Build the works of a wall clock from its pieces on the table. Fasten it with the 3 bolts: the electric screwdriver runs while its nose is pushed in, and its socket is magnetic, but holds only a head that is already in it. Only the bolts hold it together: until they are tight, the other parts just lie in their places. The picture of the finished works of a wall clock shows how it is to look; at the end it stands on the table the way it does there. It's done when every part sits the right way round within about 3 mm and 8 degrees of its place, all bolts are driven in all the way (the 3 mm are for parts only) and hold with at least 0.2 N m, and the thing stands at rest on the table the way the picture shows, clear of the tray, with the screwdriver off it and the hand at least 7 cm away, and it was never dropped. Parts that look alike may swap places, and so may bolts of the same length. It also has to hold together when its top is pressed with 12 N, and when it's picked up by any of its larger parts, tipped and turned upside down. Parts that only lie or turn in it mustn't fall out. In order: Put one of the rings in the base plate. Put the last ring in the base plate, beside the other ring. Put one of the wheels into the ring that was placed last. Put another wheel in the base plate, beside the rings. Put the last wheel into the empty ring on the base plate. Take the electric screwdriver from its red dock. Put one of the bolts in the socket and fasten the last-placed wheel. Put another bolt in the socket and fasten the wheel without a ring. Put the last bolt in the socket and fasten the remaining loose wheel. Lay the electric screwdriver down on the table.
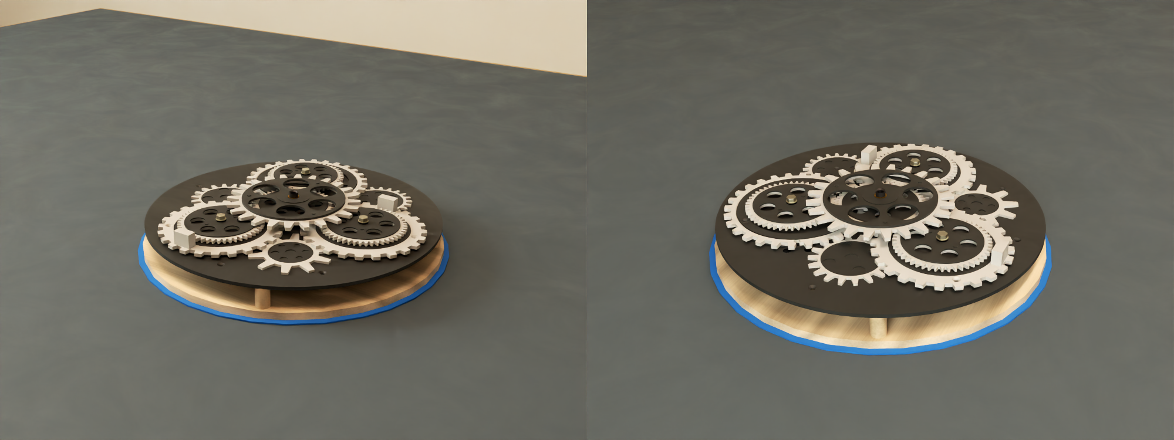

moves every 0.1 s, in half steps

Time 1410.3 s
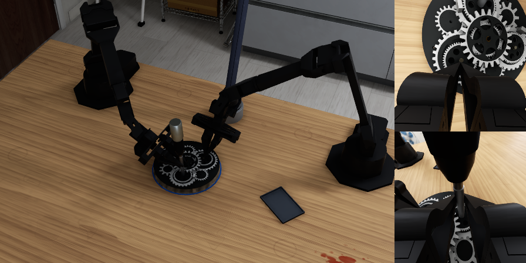C543 R490787520575547453444506418011 L511802542474594478410485540000

R512478493492436496500
R511480494492432496500
R512478496492430496500
R512478498493430498500
R510478500493430498500
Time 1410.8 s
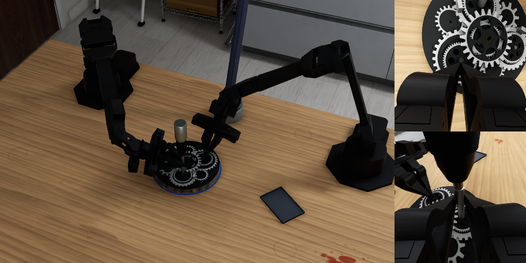C543 R493786521589545494491504400011 L511802542474594478410485540000

R508478501493432498500
R507478502492432496500
R507476502492432496500
R505476503492432496500
R504476505490432497500
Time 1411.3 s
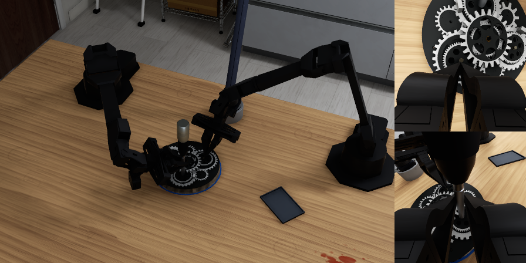C543 R494785523584544531533502406011 L511802542474594478410485540000

R502476503492440496500
R500478503492452496500
R500478503492468496500
R501482502493482498500
R502482499496492498500
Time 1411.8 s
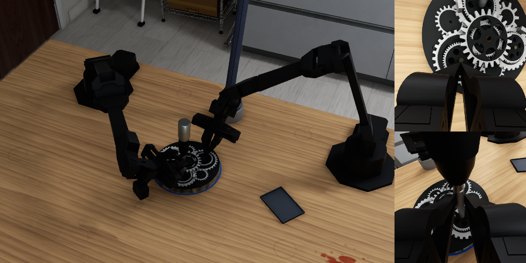C543 R494785524571545555561500421011 L511802542474594478410485540000

hold
hold
hold
hold
hold
